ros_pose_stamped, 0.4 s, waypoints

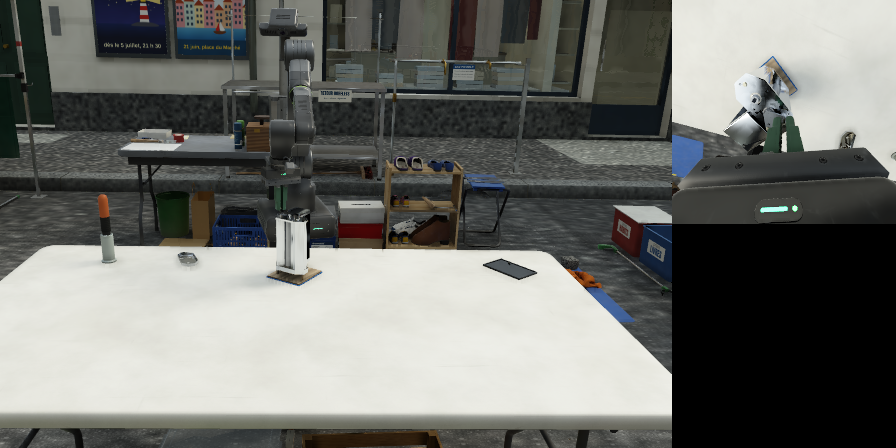R 504 -137 995, -6 -1 -100, 20 -98 -1, 6. Base. Camera 2268 -432 1518, -92 25 -31, 25 97 2
pose: {position: {x: 0.5044, y: -0.1373, z: 0.9951}, orientation: {x: 0.994, y: 0.102, z: -0.030, w: 0.000}}
gripper: {position: 0.0061}
base: {forward: 0.0000, left: 0.0000, turn_left: 0.000}

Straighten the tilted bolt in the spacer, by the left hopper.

pose: {position: {x: 0.5047, y: -0.1365, z: 0.9945}, orientation: {x: 0.994, y: 0.102, z: -0.030, w: 0.001}}
gripper: {position: 0.0041}
base: {forward: 0.0001, left: -0.0006, turn_left: 0.000}
